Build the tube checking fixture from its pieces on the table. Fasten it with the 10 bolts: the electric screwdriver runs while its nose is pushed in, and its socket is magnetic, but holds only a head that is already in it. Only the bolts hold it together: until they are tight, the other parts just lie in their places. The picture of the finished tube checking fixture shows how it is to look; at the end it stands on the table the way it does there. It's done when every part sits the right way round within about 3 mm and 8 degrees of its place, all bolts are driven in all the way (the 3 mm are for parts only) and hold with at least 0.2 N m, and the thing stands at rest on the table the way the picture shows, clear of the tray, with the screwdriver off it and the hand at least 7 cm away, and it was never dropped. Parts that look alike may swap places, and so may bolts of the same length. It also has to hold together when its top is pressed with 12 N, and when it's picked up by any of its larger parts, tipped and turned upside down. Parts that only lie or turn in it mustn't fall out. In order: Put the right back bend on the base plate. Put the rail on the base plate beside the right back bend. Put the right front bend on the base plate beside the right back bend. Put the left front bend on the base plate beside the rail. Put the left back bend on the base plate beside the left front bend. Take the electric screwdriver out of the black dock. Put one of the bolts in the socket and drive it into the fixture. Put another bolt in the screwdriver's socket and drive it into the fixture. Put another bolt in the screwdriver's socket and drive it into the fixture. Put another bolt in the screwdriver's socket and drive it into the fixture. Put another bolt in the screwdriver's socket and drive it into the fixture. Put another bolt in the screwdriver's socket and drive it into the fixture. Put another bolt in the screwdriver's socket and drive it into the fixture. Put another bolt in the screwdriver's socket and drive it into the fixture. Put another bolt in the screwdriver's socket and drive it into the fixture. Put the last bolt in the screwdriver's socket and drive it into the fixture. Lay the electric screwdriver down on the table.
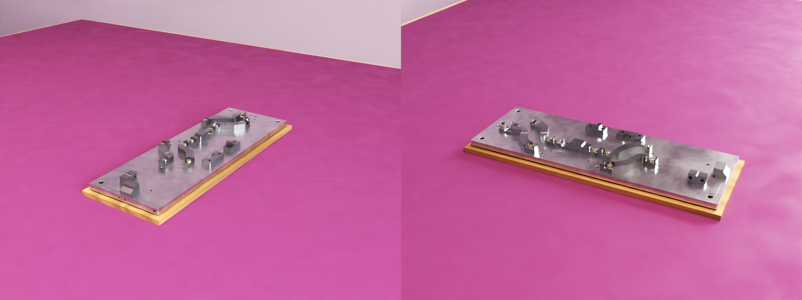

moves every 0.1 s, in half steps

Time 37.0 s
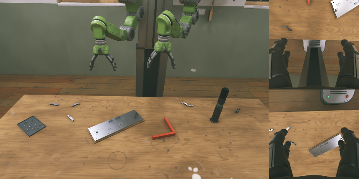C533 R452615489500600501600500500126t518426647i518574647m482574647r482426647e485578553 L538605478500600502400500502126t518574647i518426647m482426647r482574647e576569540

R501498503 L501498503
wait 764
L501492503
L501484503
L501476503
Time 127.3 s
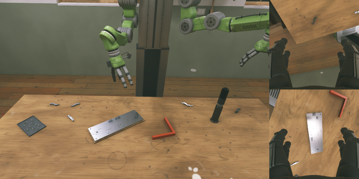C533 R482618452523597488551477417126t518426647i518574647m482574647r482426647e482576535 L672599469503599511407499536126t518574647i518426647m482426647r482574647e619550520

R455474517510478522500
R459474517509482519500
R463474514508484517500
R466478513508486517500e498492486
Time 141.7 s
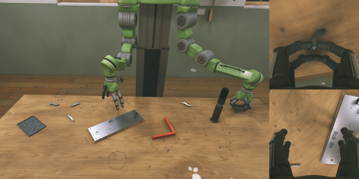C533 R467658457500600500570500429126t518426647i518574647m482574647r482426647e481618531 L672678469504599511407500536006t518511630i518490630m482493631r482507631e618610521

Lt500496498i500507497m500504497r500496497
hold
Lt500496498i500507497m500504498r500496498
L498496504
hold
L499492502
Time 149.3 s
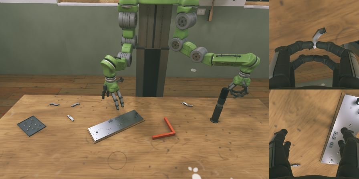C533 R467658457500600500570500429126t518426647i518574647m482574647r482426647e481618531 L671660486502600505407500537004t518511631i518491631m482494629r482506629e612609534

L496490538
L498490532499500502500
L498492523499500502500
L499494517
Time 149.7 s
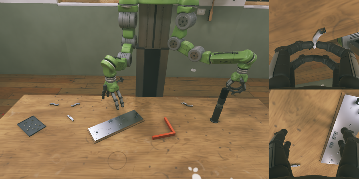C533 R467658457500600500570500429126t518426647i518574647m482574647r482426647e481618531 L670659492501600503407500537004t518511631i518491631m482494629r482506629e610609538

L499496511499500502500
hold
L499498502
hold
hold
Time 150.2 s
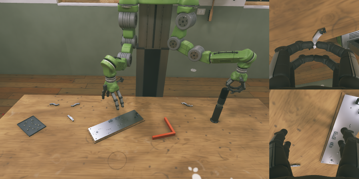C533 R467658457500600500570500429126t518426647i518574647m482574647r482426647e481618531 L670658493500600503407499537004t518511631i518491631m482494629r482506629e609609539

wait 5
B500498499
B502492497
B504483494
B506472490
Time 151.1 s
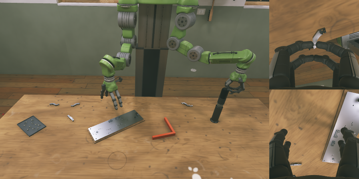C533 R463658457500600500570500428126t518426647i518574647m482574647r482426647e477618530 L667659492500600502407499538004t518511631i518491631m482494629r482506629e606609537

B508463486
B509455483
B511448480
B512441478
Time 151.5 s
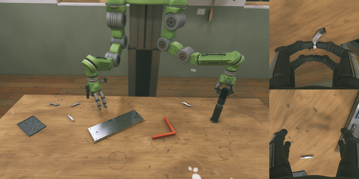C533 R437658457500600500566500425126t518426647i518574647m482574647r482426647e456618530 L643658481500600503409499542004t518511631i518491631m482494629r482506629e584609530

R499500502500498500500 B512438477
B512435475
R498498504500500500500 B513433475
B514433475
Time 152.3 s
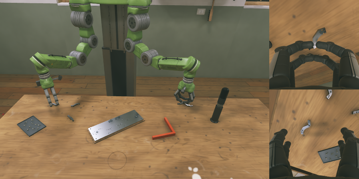C533 R365658465501600500555500416126t518426647i518574647m482574647r482426647e395618534 L572658459501600503416499555004t518511631i518491631m482494629r482506629e522609516

B509456484
B507464487
B506473490
R506496501 B504483493
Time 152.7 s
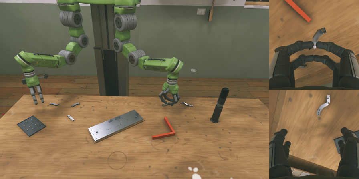C533 R344658470501600500551500414126t518426647i518574647m482574647r482426647e377618538 L550658455501600502419500558004t518511631i518491631m482494629r482506629e503609514

B502493497
hold
hold
hold
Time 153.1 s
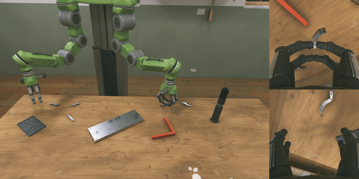C533 R342658470500600500551500414126t518426647i518574647m482574647r482426647e375618538 L549658455501600502419499559004t518511631i518491631m482494629r482506629e501609514

hold
hold
hold
hold
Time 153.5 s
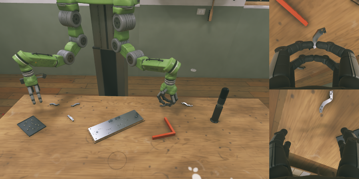C533 R342658470500600501551500414126t518426647i518574647m482574647r482426647e375618538 L548658455501600502419499559004t518511631i518491631m482494629r482506629e501609514

hold
hold
hold
hold
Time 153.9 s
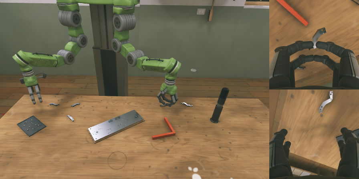C533 R342658470500600500551500414126t518426647i518574647m482574647r482426647e375618538 L549658455501600502419499559004t518511631i518491631m482494629r482506629e501609514

hold
hold
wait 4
Lt500496498
hold
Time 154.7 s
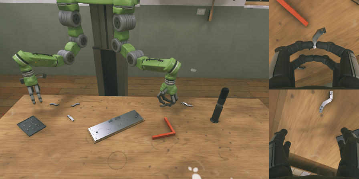C533 R342658470500600500551500414126t518426647i518574647m482574647r482426647e375618538 L549658455501600502419499559004t518511631i518491631m482494629r482506629e501609514

hold
hold
hold
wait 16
L497498501500502500500
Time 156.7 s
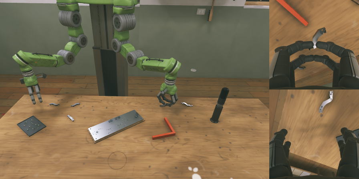C533 R342658470500600500551500414126t518426647i518574647m482574647r482426647e375618538 L549658455501600502419499559004t518511631i518491631m482494629r482506629e501609514

L496500500500504500500
L492500498498508499500
L486498496498512499500
L480498495498516499500
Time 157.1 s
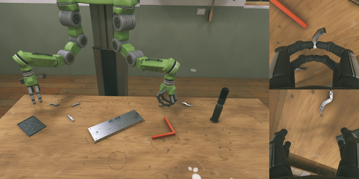C533 R342658470500600501551500414126t518426647i518574647m482574647r482426647e375618538 L547658454501600502423500563004t518511631i518491631m482494629r482506629e500609514

L478500495498518499500
L475502493498522499500
L471500491497528501500
L467500491497532501500
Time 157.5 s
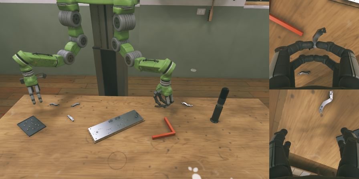C533 R342658470500600501551500414126t518426647i518574647m482574647r482426647e375618538 L541659452502600500435501576004t518511631i518491631m482494629r482506629e497610515

L463500490498534499500
L462500487498536499500
L462502487498536499500
L463502485496536498500
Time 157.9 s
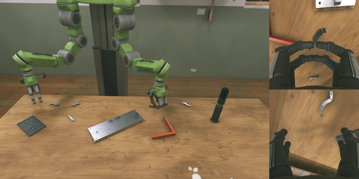C533 R342658470500600501551500414126t518426647i518574647m482574647r482426647e375618538 L533659449503600498457503590004t518511631i518491631m482494629r482506629e494612516

L463502485496536498500
L463502485499536497500
L464504488499536497500
L462502487496536498500
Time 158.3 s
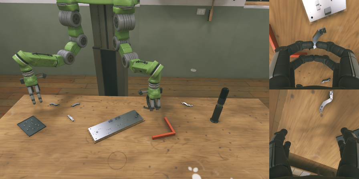C533 R342658470500600501551500414126t518426647i518574647m482574647r482426647e375618538 L525660445504600496483505598004t518511631i518491631m482494629r482506629e492614516

L462502487496534498500
L462502487499534497500
L462504487499536497500
L462502487496536498500t500495497e492516498
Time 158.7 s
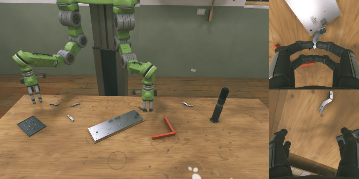C533 R342658470500600500551500414126t518426647i518574647m482574647r482426647e375618538 L517661442505600494510506599004t518511631i518491631m482494629r482506629e490616517

L462500487496536498500
L462500487497536497500
L462498487498536495500
L462500487499536497500
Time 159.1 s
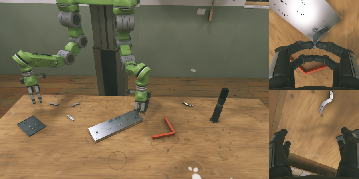C533 R342658470500600500551500414126t518426647i518574647m482574647r482426647e375619538 L509661439506599490537507593004t518511631i518491631m482494629r482506629e488618517

L463502485499536497500
L464502483497536497500
L463500485498534495500
L462502487498536495500
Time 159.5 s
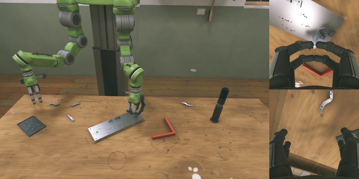C533 R342658470500600500551500414126t518426647i518574647m482574647r482426647e375619538 L501662435506599488561506579004t518511631i518491631m482494629r482506629e486619515

L462502487498536495500
L464502488498536495500
L464500488498534495500
L462502487498534495500
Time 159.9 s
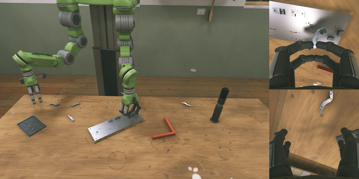C533 R342658470500600500551500414126t518426647i518574647m482574647r482426647e375619538 L493663432507599485580504560004t518511631i518491631m482494629r482506629e484621514

L465502486500536496500
L466504487500534496500
L468508488497530497500
L472510489497526497500
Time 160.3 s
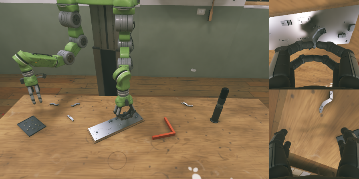C533 R342658470500600500551500414126t518426647i518574647m482574647r482426647e375619538 L485664429506598483592501538004t518511631i518491631m482494629r482506629e482622512

L479510493499522497500
L482512496499518497500
L484512497499516497500
L488510497499512497500
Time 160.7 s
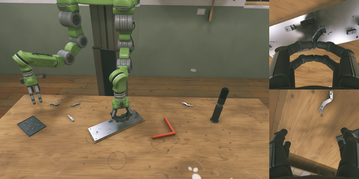C533 R342658470500600500551500414126t518426647i518574647m482574647r482426647e375619538 L481667427506598482597498524004t518511631i518491631m482494629r482506629e481623512

L494512499
L496510500500502500500
L497508501500502500500
L501504503
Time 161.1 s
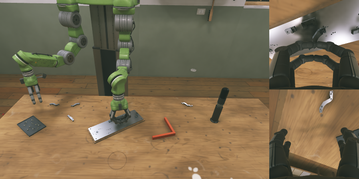C533 R342658470500600500551500414126t518426647i518574647m482574647r482426647e375619538 L480669427506598482598497521004t518511631i518491631m482494629r482506629e481624512

hold
hold
hold
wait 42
L501502503499500497500
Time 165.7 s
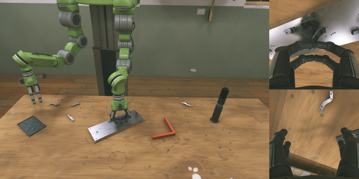C533 R342658470500600500551500414126t518426647i518574647m482574647r482426647e375619538 L480669427507598482598497521004t518511631i518491631m482494629r482506629e481624512

L503506503499500493500
L505508504499498493500
L505508502498498495500
L503508503
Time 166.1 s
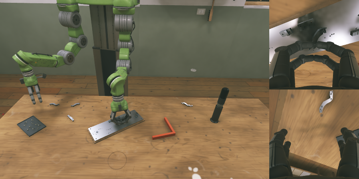C533 R342658470500600500551500414126t518426647i518574647m482574647r482426647e375619538 L481672427511598481597493522004t518511631i518491631m482494629r482506629e481625513

L501506503
L501504503
L502504501
L502504501
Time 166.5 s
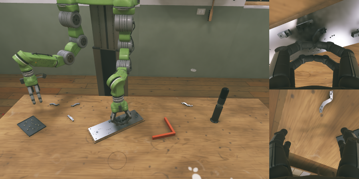C533 R342658470500600500551500414126t518426647i518574647m482574647r482426647e375619538 L481673427511598481597493522004t518511631i518491631m482494629r482506629e481625513

L500502500
Li500506497
hold
hold
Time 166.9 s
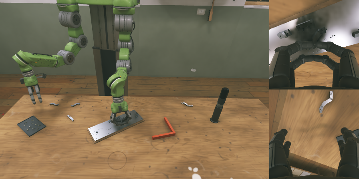C533 R342658470500600500551500414126t518426647i518574647m482574647r482426647e375619538 L481673427511598481597493522004t518511631i518491631m482494629r482506629e481625513

hold
hold
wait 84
R502500501500498500500t500503500i500497500m500497500r500503500 Lt500497498i500505498m500503499r500497499
R511500496500492500500t500505500i500495500m500495500r500505500 Lt500499499i500501499m500501499r500499499
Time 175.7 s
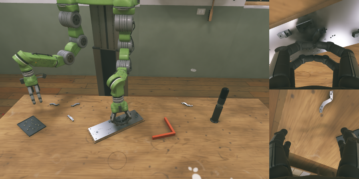C533 R342658470500600501551500414126t518427647i518573647m482573647r482427647e375619538 L481673427511598481597493522004t518511631i518491631m482494630r482506630e481625513

R522500490498482499500t500508500i500492500m500492500r500508500e507492499 Lt500501500i500499500m500499500r500501500
R540504481498468499500t500511500i500489500m500489500r500511500 Lt500502500i500498500
R555508470498456499500t500510500i500489500m500489500r500511500 Lt500503500i500497500m500498500r500502500
R570510462496444498500t500508500i500489500m500489500r500511500 Lt500501500m500496500r500504500
